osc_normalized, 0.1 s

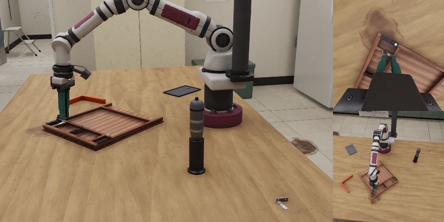R 536 -23 809, 9 0 -100, -43 -90 -4, 13. Camera 360 1285 1254, -13 -94 -33, -99 14 -2

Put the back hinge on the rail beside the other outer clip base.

[-0.010, 0.068, 0.046, 0.013, 0.006, 0.007, 0.67]
